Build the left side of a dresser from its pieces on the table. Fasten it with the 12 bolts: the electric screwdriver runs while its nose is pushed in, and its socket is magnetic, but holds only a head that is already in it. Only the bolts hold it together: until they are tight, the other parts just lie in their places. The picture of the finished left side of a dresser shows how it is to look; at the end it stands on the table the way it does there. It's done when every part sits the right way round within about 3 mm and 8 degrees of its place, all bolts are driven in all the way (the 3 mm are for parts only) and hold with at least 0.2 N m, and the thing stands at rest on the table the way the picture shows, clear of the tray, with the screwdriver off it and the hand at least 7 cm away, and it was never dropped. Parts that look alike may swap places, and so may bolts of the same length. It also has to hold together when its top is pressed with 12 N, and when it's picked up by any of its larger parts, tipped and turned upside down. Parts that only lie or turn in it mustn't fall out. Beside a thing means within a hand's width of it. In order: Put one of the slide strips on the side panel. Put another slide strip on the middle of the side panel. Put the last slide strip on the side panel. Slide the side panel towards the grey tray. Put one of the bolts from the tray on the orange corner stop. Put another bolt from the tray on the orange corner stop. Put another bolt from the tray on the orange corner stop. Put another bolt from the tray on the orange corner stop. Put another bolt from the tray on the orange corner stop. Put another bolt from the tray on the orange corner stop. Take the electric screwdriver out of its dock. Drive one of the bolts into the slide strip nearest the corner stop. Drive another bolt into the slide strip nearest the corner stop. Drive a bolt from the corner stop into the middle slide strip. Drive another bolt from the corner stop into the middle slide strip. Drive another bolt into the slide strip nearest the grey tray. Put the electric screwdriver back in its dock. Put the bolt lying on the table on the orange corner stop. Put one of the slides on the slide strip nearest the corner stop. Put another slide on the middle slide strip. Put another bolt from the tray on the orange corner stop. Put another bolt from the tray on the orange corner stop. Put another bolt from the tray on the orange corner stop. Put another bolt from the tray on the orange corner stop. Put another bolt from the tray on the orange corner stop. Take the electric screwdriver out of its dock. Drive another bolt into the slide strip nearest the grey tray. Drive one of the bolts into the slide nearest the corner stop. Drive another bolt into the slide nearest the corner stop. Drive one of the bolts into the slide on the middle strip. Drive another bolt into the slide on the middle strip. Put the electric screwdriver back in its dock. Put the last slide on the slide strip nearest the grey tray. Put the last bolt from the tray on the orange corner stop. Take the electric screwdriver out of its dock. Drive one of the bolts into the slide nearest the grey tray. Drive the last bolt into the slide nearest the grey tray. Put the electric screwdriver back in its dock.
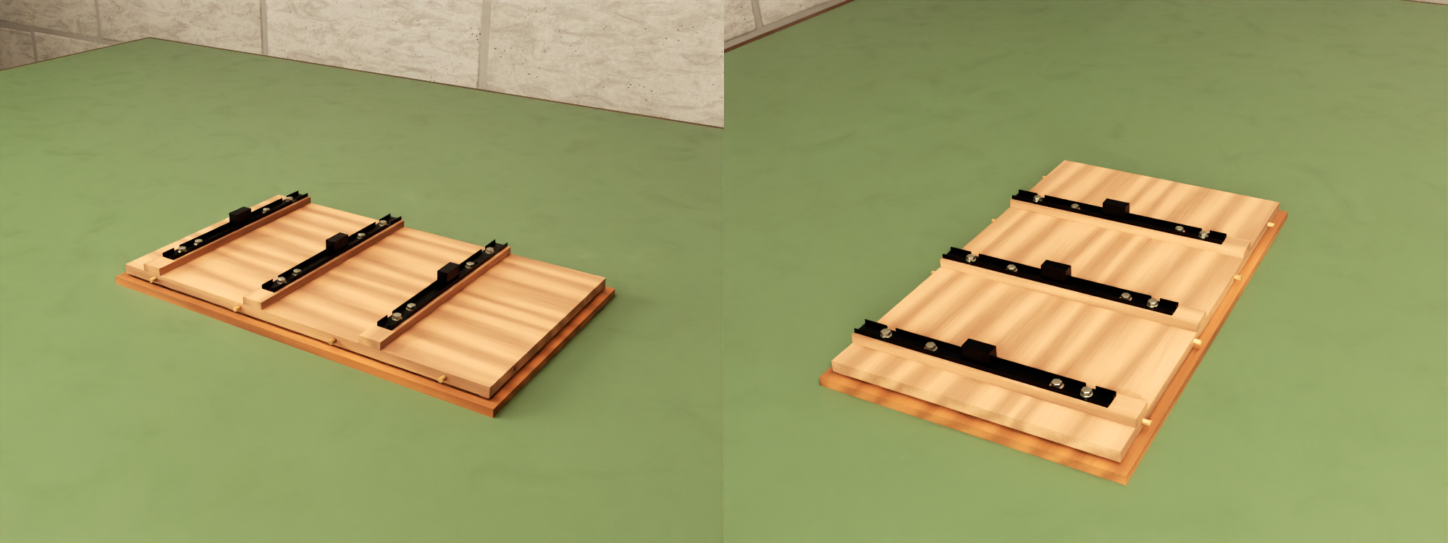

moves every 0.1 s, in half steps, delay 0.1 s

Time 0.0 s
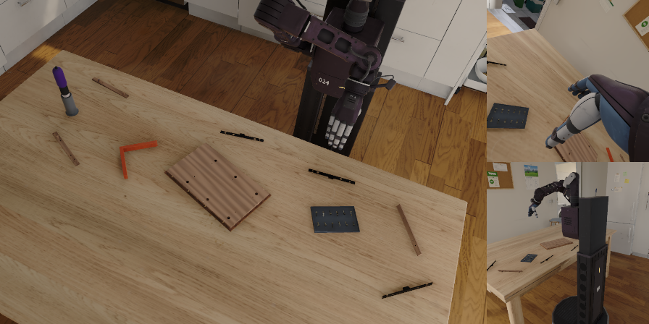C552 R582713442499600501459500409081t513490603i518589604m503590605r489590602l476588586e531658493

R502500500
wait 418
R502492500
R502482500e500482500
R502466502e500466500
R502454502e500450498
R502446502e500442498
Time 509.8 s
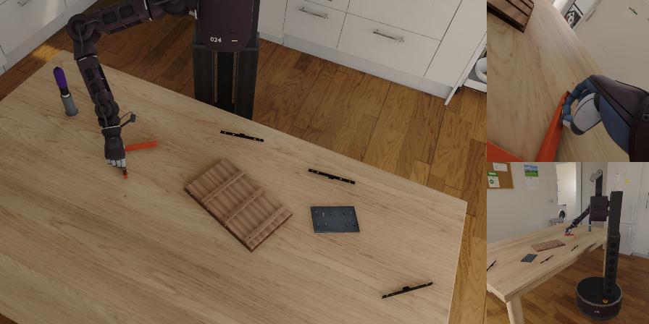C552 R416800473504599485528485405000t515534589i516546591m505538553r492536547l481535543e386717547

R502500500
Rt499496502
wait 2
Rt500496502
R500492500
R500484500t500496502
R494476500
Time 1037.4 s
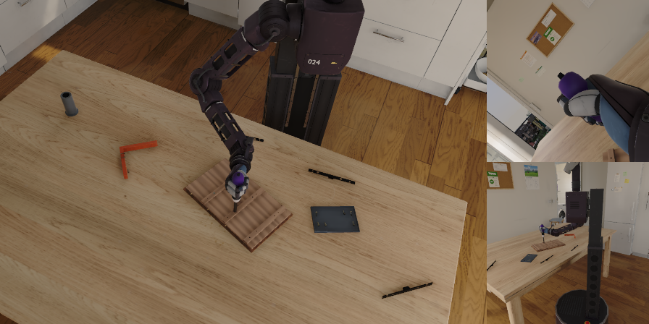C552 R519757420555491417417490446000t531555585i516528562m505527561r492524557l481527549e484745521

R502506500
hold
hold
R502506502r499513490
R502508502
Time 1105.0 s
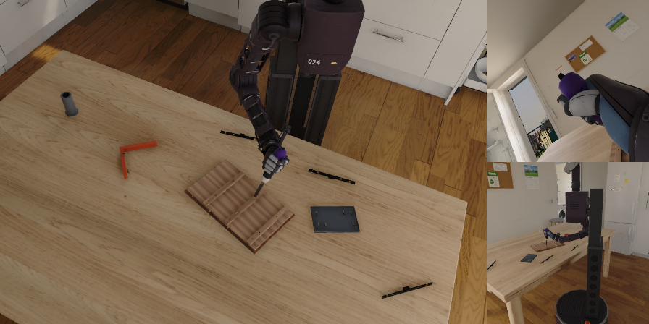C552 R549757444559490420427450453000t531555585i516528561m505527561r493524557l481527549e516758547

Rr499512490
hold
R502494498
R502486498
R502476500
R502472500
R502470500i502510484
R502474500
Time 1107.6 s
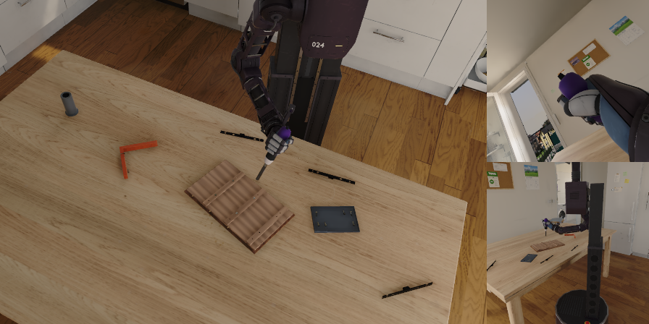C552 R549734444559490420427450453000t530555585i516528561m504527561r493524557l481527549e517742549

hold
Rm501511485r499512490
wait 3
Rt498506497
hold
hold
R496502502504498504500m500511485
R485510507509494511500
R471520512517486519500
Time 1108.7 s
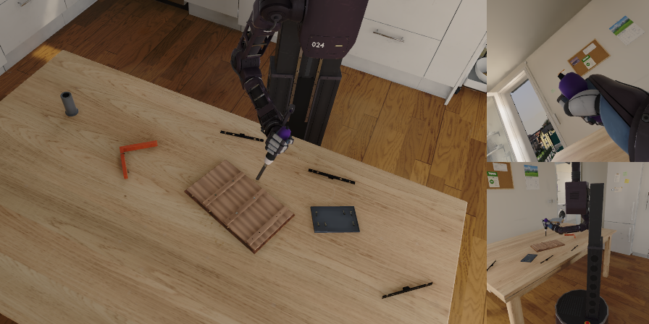C552 R549734444559490420428449453000t531555586i516528561m505527561r493524557l481527549e517742549

R457530517522480526500
R444542522528476530500
R436552527531474536500
R431556533533472539500t498506496
R429558539533472539500
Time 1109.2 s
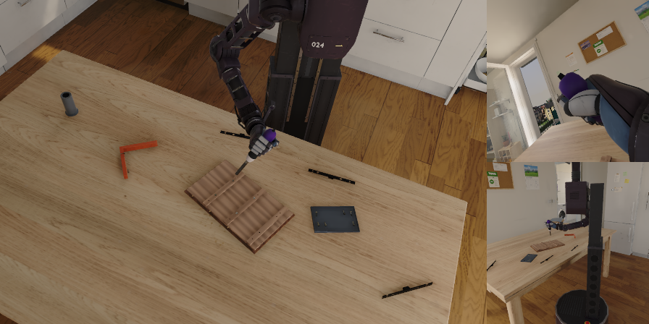C552 R538743449570518431448447433000t531555586i516528561m505527561r493524557l481527549e496732552

R431558541531474536500
R431560541531474536500
R433558541529474534500
R432558545528476532500
R432554547528478532500
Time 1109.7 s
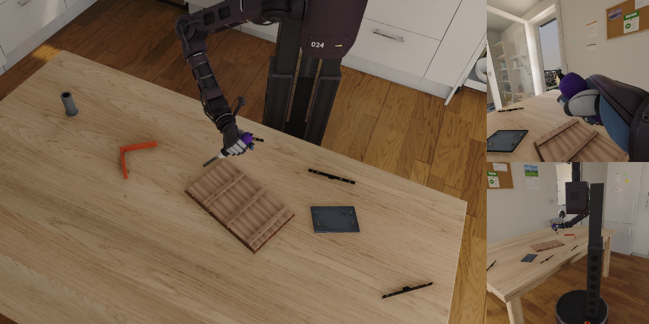C552 R521759460572554457480457412000t531555585i516528561m505527561r493524557l481527549e471709546

R432552547526478532500
R430548547526478530500
R428548547526478530500l501510493
R426546547526480528500
R428546547524480528500
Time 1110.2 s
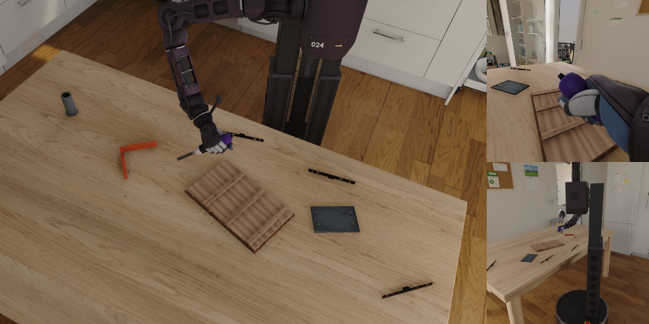C552 R504773472562577484506476403000t531555585i516528561m505527561r493524557l481527549e461692535

R428546549524480528500
R430544549522480528500
R428542551522480528500
R428540551522480526500
R426540551522482526500i501510485
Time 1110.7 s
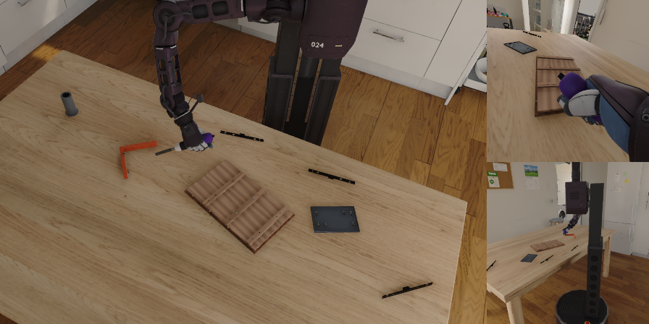C552 R487784484547588507523495403000t531555585i516528561m505527561r493524557l481527549e459687529

R424538548522482526500t497505497
R428534547520482526500
R435530543518484523500
R445526540515486519500
R449524534513490517500
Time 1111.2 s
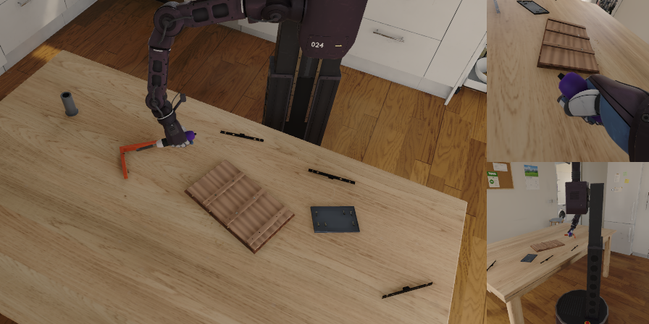C552 R467794498525592530537520409000t530555585i516529561m505527561r493524557l481527549e460690527

R460528523509492513500
R471532510r499512490
R484532501502498504500m499512486
R490526497i502510484m499512487
R496516498l501509492
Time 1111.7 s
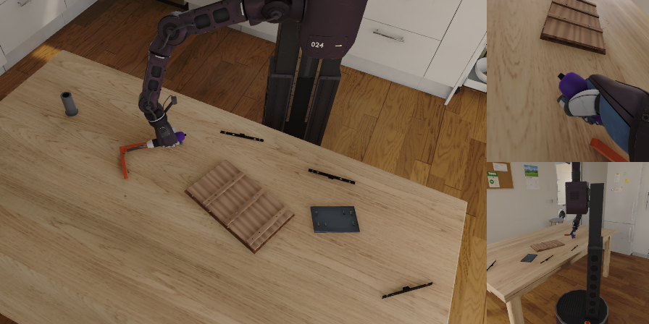C552 R457802503516591538540529413000t530555585i516529561m505527560r493524557l481528549e463698527

hold
R500498498
hold
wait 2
Rm500512488
hold
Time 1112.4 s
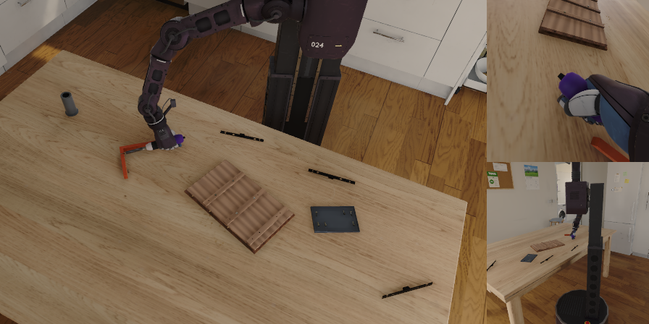C552 R457804503515591538540529413000t530555585i516529561m504527560r493524557l481528549e464701526

hold
hold
hold
hold
hold
Rl501509491
Rr499511489
Rm500513488
hold
Rm500513489
Rt498504498
hold
hold
R502494498
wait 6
R502496500t498505497i502509483
hold
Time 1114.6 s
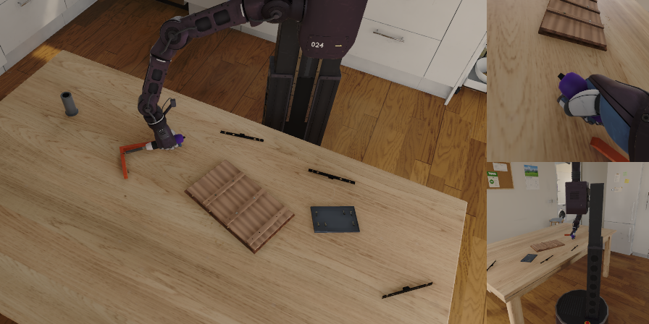C552 R457804503515591538540529413000t531555586i516529561m505527561r493524557l481527549e464701526

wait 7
Rr498512489
hold
hold
hold
R498498498
R494500498
R492500497
R494498498
R498498498r499512489
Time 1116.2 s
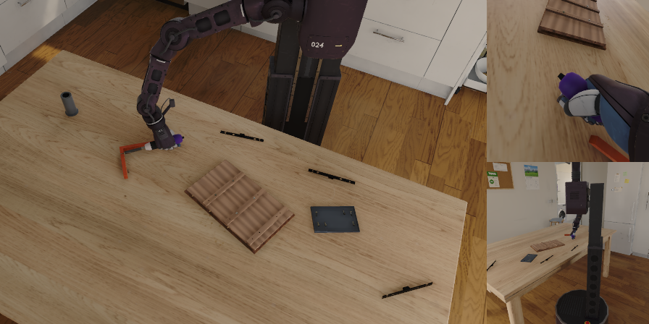C552 R455804503515591538540529413000t531555586i516529561m505527561r492524557l481527549e464702526

Rl500508491
hold
hold
hold
R502498500
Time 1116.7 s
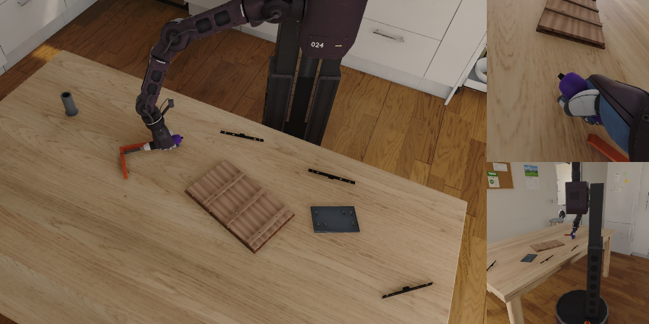C552 R455804502515591538540529413000t531555586i516529561m505527561r492524557l481527549e464702526

Rm500513489
R500498498l501508491
Rr499512490
R500496498
hold
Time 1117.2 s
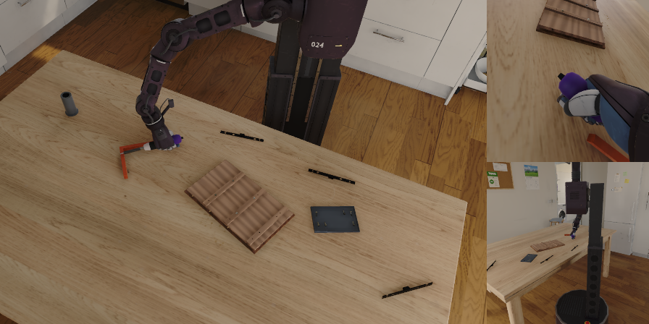C552 R455804502515592538540529413000t531555586i516529561m505527561r493524557l481527549e464702526

hold
hold
R500498498
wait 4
Rl501509490
hold
hold
hold
Rr499512489
hold
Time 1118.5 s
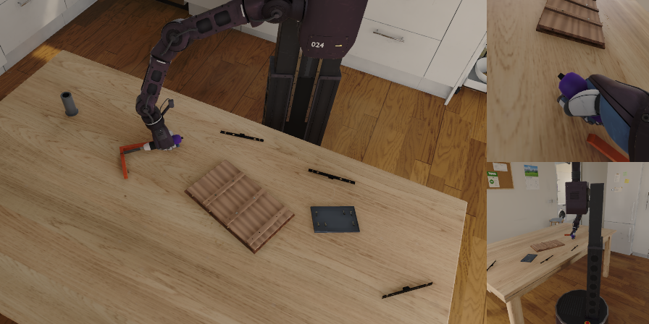C552 R455804502515592538540529413000t531555586i516529561m505527561r493524557l481527549e464702526

hold
hold
hold
hold
Ri501510483
hold
hold
hold
Rr499512490
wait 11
Rr498512490
Rt498505496
hold
hold
hold
Rt498504498
Ri502510484
Rm499513490l501509491
hold
hold
Rr499512489
Rm500513489
Rt498504498
hold
hold
hold
hold
Rm500513489
Rt497504498
hold
hold
hold
hold
hold
hold
hold
Rt498504498
hold
Ri502509483
Rr499512490
hold
hold
hold
hold
hold
hold
hold
Rr499512489
hold
hold
Ri501510483
Rl500508491
hold
hold
hold
R500494500
R498484500t498505497
R500472500m500512488l501508490
R502462498
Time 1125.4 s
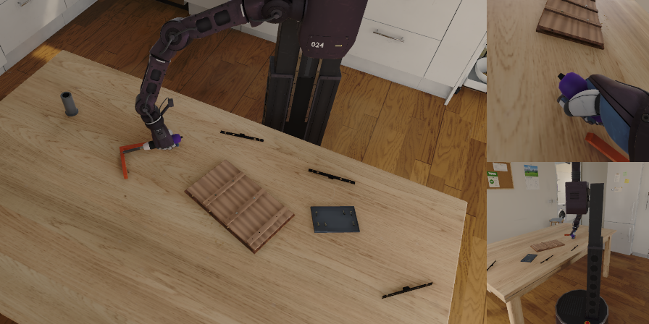C552 R454803502515592538540529413000t531555585i516529561m505527561r493524557l481527549e464701526

R504458498
R504460500m500513489
R504468500
R502482498
hold
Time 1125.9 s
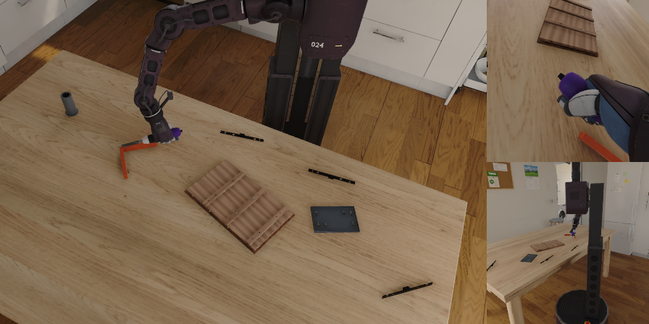C552 R455795502515591538540529413000t531555585i516528561m505527561r493524557l481527549e460691526

hold
Ri502510484
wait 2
R502496500
R502486500
R500476500
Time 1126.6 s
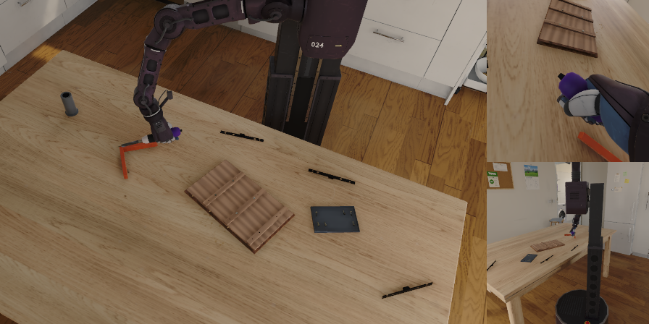C552 R455794502515591538540529413000t531555585i516528561m505527561r493524557l481527549e460691526

R500468500
R502466500r498512490
R502468500
R502472498
R502482498
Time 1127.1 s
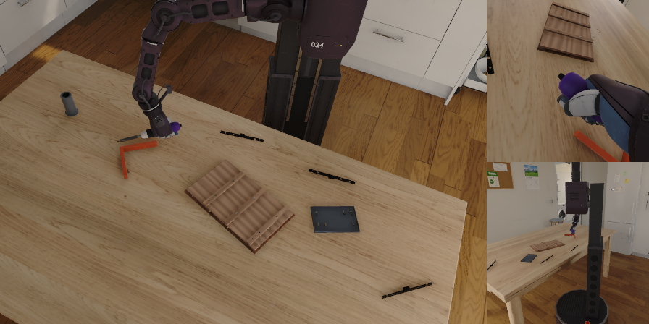C552 R454787503515591538540529413000t531555585i516528561m505527561r492524557l481527549e458683525

Rr499512490
Rl502508491
hold
Rl501508491
Rl502507491
B500501500
B498509500
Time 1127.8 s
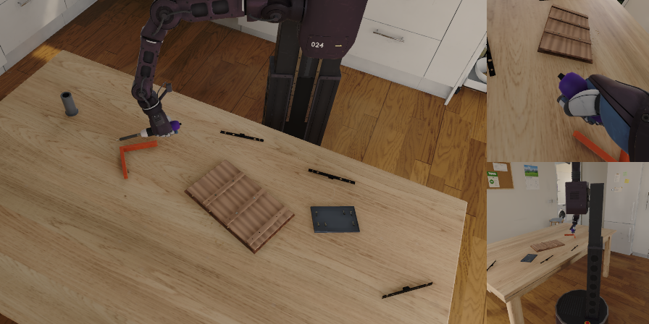C552 R454786502515591538540529413000t531555585i516529561m505527561r493524557l481527549e458681524

B496523500
B493539500
Rm500513490 B491549500
B490554500
B491549501
